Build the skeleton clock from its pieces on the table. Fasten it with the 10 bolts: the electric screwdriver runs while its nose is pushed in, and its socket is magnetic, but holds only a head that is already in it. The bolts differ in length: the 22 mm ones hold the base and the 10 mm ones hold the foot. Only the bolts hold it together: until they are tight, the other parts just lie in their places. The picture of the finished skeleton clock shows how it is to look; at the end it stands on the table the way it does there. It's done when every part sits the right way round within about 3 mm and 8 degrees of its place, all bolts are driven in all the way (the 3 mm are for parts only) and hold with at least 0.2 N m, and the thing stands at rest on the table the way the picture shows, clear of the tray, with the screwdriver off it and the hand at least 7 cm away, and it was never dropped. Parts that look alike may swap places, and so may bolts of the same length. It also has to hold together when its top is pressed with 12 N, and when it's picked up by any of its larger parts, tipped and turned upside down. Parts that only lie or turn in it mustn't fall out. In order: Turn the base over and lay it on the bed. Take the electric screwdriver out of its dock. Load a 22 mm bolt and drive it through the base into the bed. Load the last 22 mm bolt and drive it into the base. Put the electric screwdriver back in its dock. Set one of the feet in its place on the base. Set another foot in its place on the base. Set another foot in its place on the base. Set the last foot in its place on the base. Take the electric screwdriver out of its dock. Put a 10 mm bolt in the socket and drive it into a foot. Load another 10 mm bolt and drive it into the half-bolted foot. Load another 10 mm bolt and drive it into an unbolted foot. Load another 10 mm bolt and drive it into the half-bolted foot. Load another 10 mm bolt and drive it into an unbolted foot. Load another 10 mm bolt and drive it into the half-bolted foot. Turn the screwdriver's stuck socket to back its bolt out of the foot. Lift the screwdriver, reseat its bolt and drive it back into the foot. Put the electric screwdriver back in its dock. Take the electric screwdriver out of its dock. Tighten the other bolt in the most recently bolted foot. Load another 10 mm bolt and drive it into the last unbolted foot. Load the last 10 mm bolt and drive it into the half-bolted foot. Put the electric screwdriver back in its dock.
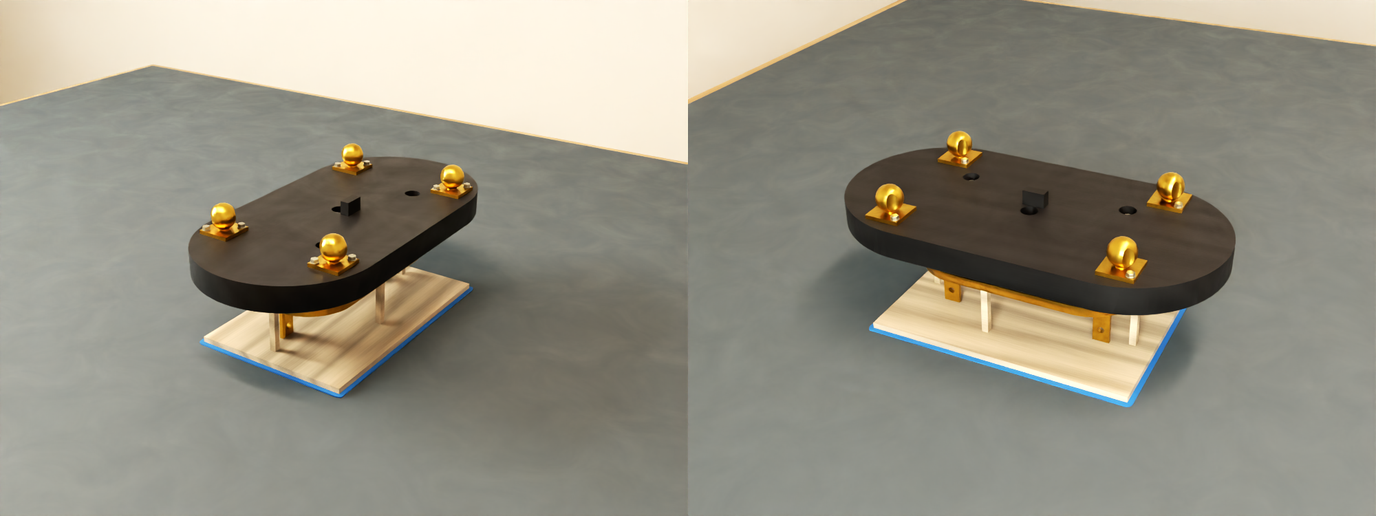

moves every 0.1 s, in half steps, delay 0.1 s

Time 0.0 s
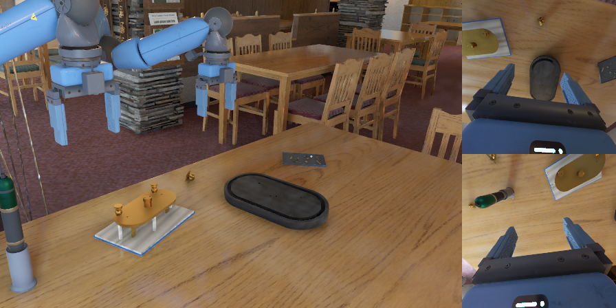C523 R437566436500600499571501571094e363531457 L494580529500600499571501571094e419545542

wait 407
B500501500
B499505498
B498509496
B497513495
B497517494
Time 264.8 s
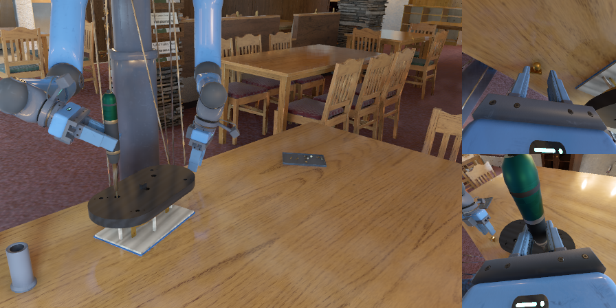C523 R441581469590543501500500400030e386566548 L478628542477597504478499402038e485573619

R500502502
R500502502
R500504502
hold
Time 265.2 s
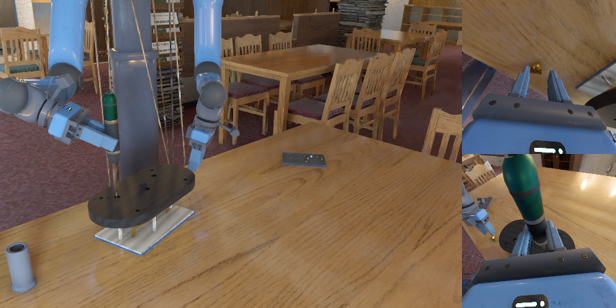C523 R441581469590543500500500400030e386566548 L478628542477597504478499402038e485573619

hold
hold
hold
hold
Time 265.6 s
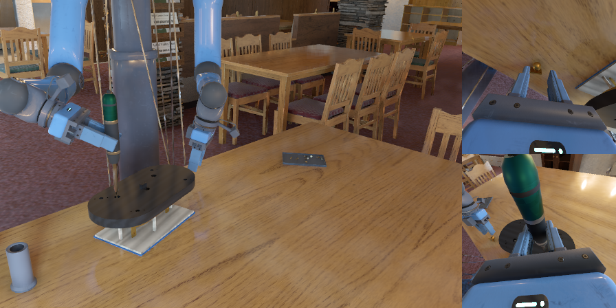C523 R441582469591542500500500400030e386566548 L478628542477597504478499402038e485573619

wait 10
R500502500
R500496500
R502490500
R502482500
R500478502
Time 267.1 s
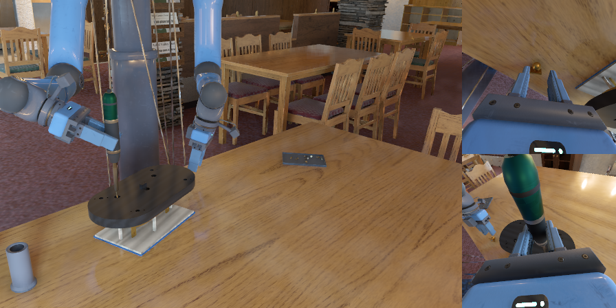C523 R441581469590543501500500400030e386566548 L478628542477597504478499402038e485573619

hold
hold
hold
hold
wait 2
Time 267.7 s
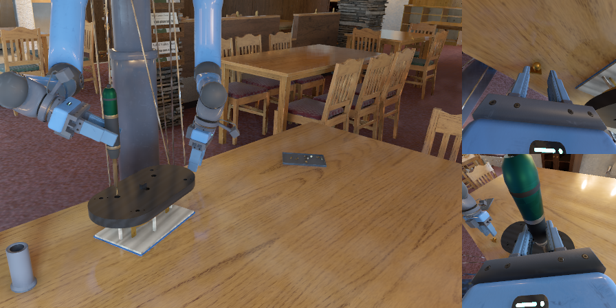C523 R441579469590543501500500400030e386566548 L478628542477597504478499402038e485573619

hold
hold
R500496500500502500500
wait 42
R500502502
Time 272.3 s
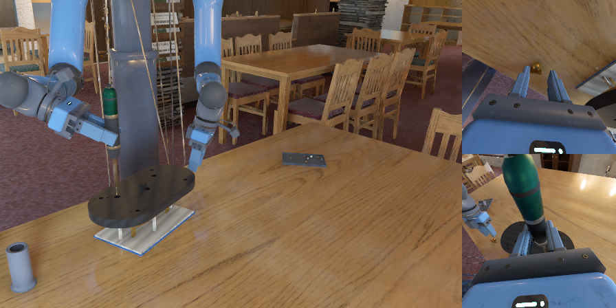C523 R441578469590543500500500400030e387566548 L478628542477597504478499402038e485573619

R500508502
R500508500
R500506500
R500504500
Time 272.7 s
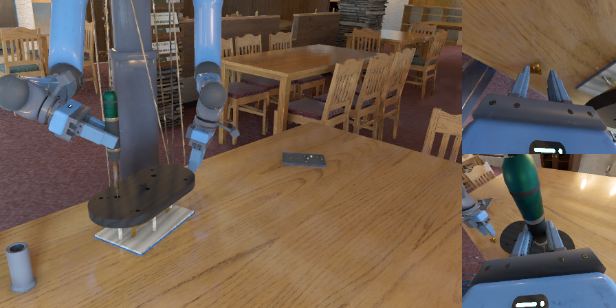C523 R441580469590543500500500400030e387566548 L478628542477597504478499402038e485573619

R498504500
R498504500
R498504502
R498502502
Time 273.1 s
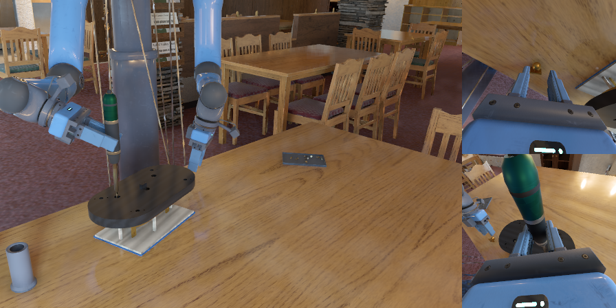C523 R441582469590543500500500400030e387566548 L478628542477597504478499402038e485573619

R500502500
hold
hold
hold
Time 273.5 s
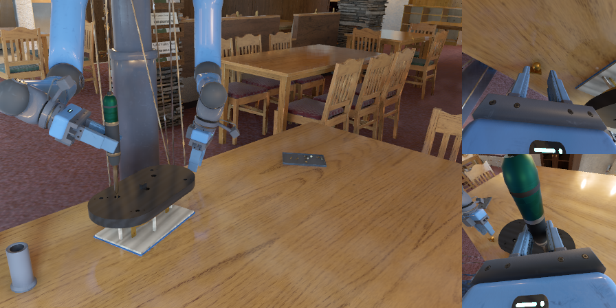C523 R441582469590543500500501400030e387566548 L478628542477597504478499402038e485573619

hold
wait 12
R498500500
R498502502
R498504502
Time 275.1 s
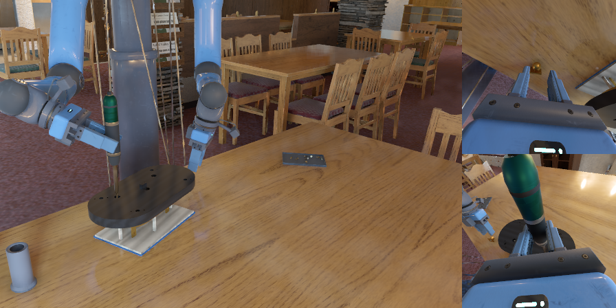C523 R441583469590543500500501400030e386566548 L478628542477597504478499402038e485573619

R498508502
R498510500
R498508500
hold
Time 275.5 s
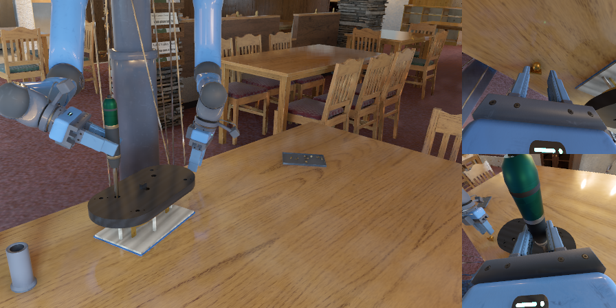C523 R441585469590543500500500400030e386566549 L479628542477597504478499402038e485573619

R500502502
R500502502
hold
hold
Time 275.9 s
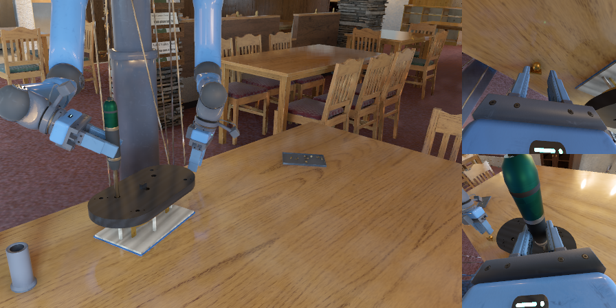C523 R441585469591542500500500400030e386566549 L478628542477597504478499402038e485573619

hold
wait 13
R498502500
R498506500
R500508500
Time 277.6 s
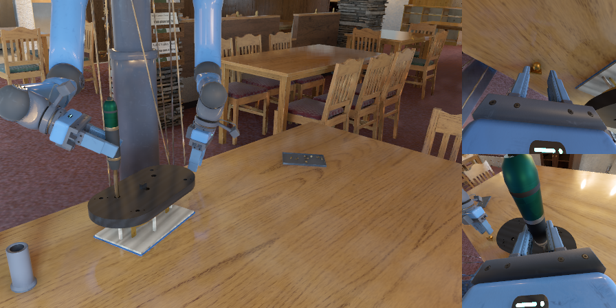C523 R441585469591542500500500400030e386566549 L478628542477597504478499402038e485573619

R500508500
R500510500
hold
R500510500
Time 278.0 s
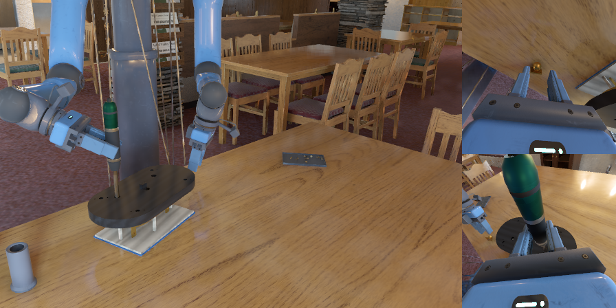C523 R441586469591542500500500400030e386566549 L478628542477597504478499402038e485573619

hold
R500510500
R500512500
hold
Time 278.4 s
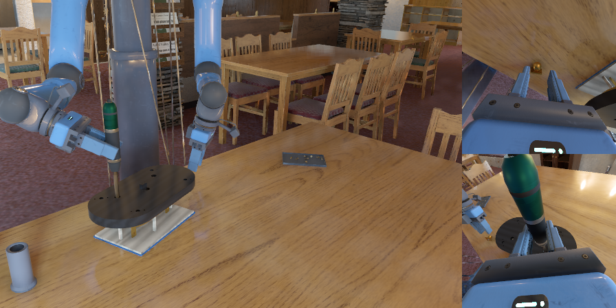C523 R441586469591542499500500400030e386566549 L478628542477597504478499402038e485573619

hold
R500512500
hold
hold
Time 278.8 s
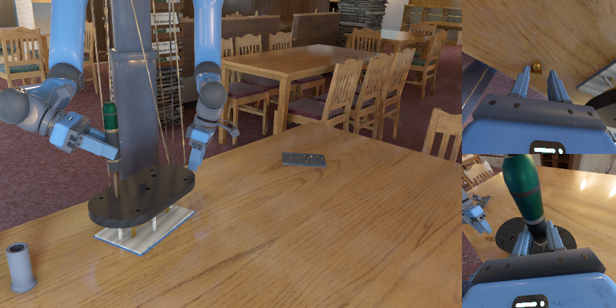C523 R441587469591542499500500400030e386566549 L478628542477597504478499402038e485573619

R500512500
hold
hold
R500512500
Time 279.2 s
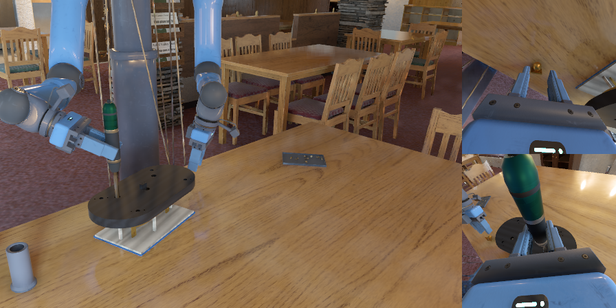C523 R441587469591542500500500400030e386566549 L478628542477597504478499402038e485573619

hold
hold
R500514500
hold
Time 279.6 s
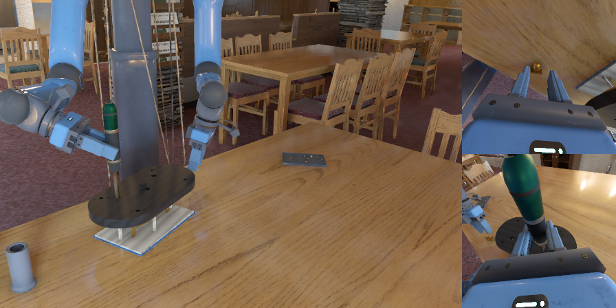C523 R441587469591542500500500400030e386566549 L478628542477597504478499402038e485573619

R500512500
hold
R500512500
R500514502
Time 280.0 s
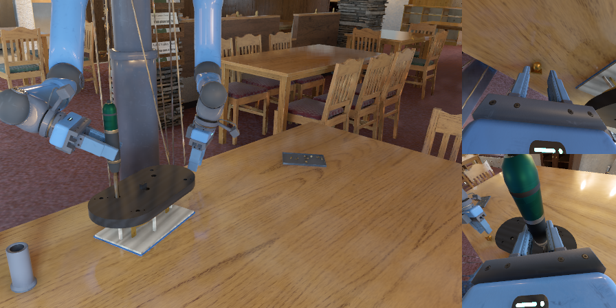C523 R441587469591542500500500400030e386566549 L478628542477597504478499402038e485573619

hold
hold
hold
hold
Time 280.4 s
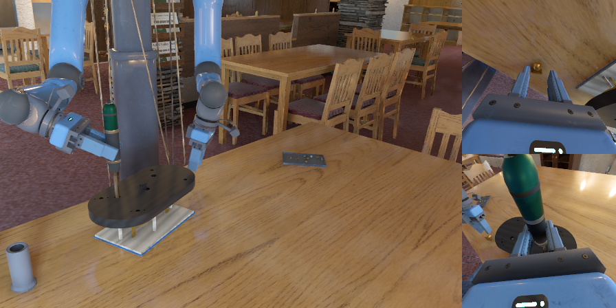C523 R441587469591542499500499400030e386566549 L478628542477597504478499402038e485573619

R500514500
hold
hold
hold
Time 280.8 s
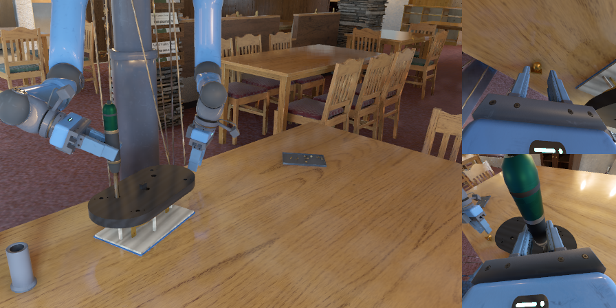C523 R441587469591541499500499400030e386566549 L478628542477597504478499402038e485573619

hold
R500514500
hold
hold
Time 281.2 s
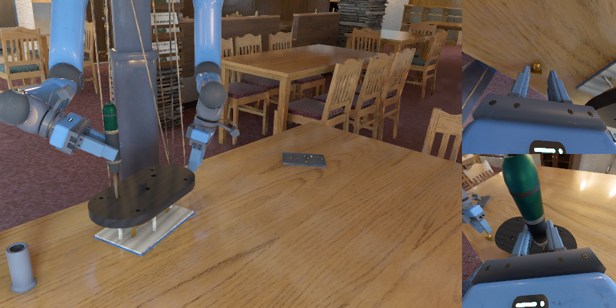C523 R441587469591542499500500400030e386566549 L478628542477597504478499402038e485573619

hold
R500514500
hold
hold
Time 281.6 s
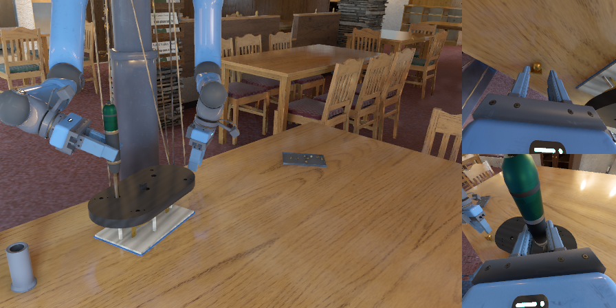C523 R441587469591542500500500400030e386566549 L478628542477597504478499402038e485573619

R500514500
hold
R500514500
hold
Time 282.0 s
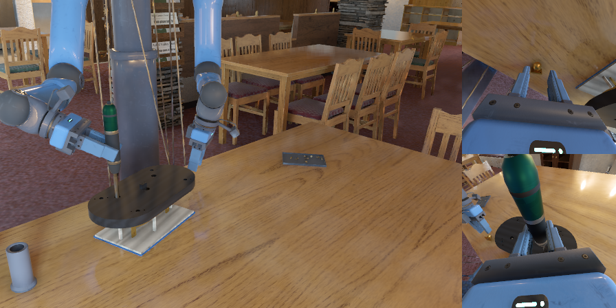C523 R441588469591541500500500400030e386566549 L478628542477597504478499402038e485573619

R500516500
hold
R500514500
hold
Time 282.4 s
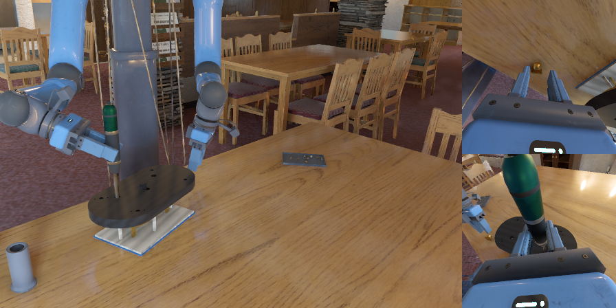C523 R441588469591541500500499400030e386566549 L478628542477597504478499402038e485573619

hold
R500514500
hold
hold
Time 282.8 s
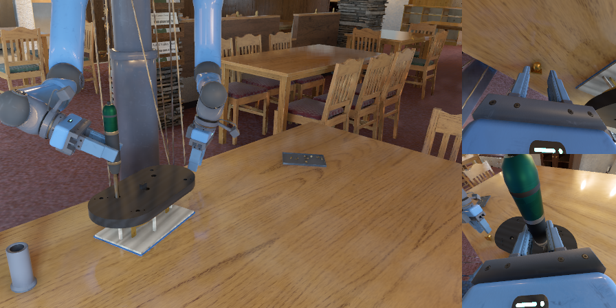C523 R441588469591541500500500400030e386566549 L478628542477597504478499402038e485573619

R500514500
hold
hold
R500514500
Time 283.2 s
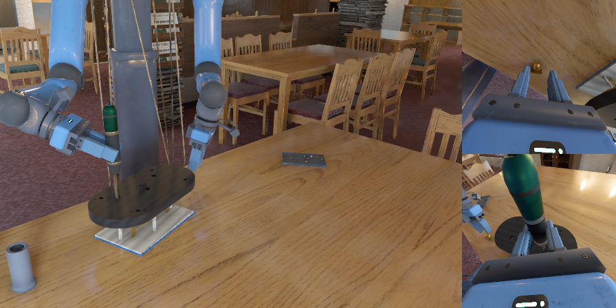C523 R441588469591541500500500400030e386566549 L478628542477597504478499402038e485573619

hold
hold
R500514500
hold
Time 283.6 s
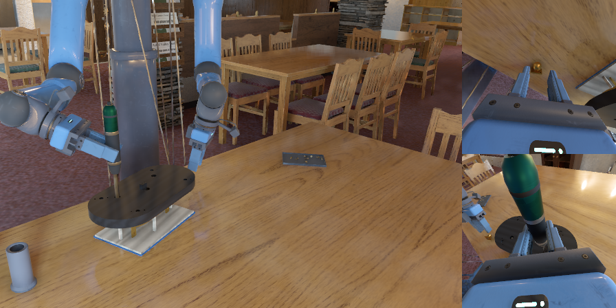C523 R441588469591542500500500400030e386566548 L478628542477597504478499402038e485573619

hold
hold
hold
hold
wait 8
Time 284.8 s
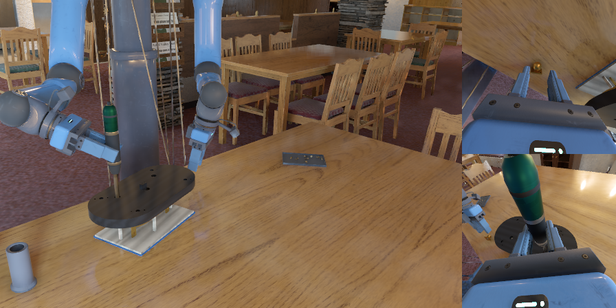C523 R441588469591542500500499400030e386566549 L478628542477597504478499402038e485573619

hold
hold
hold
hold
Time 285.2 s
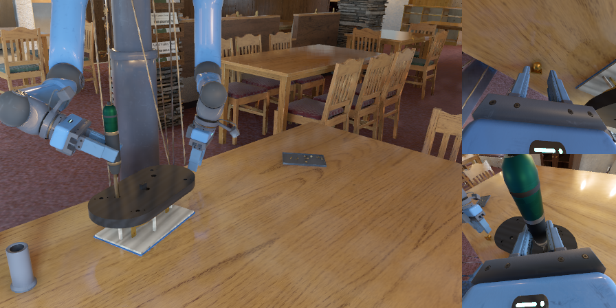C523 R441588469591542500500499400030e386566549 L478628542477597504478499402038e485573619

hold
hold
hold
hold
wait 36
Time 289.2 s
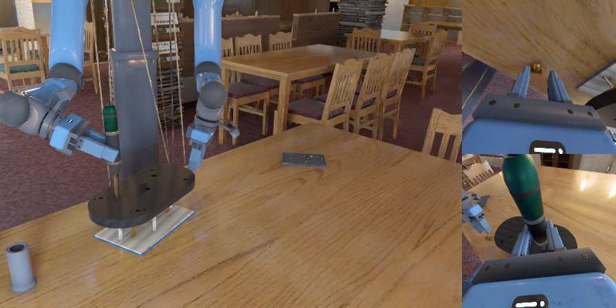C523 R441588469591542499500499400030e386566549 L478628542477597504478499402038e485573619

hold
hold
hold
hold
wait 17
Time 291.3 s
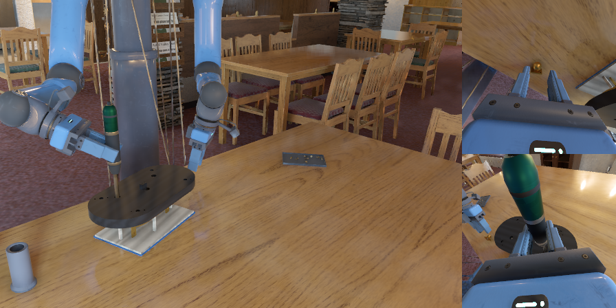C523 R441588469591541499500499400030e386566549 L478628542477597504478499402038e485573619

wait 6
R500512500 L500506498
R500504500 L500522502
R498494500 L499538504
R498482502 L497542505502502500500
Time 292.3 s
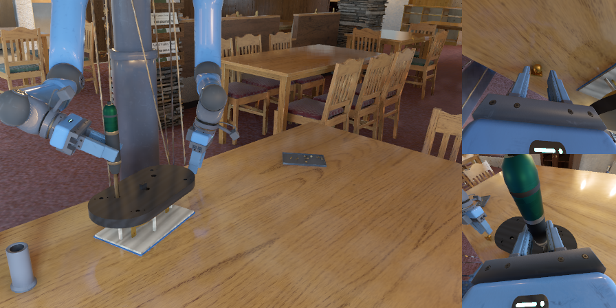C523 R441587469591542500500500400030e386566549 L478631542477597504478499402038e485573619

R496470503 L495536505502502500494
R491448497502502502500 L495526507
R484442486500506500500 L495516507498500500462
R465462457500518502500 L497508505
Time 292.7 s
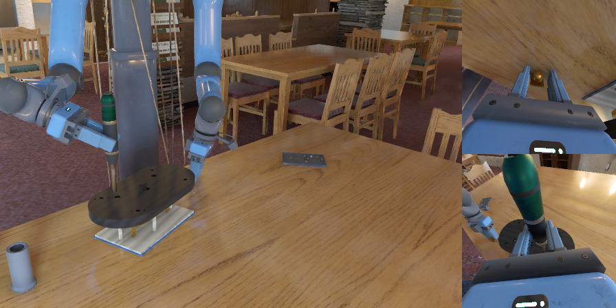C523 R440580468590543499498501400030e386566548 L478639543477597506477500403038e485573619

R444488428503530504500
R437500417502536502500
R434500413500538502500
R434502415500538502500
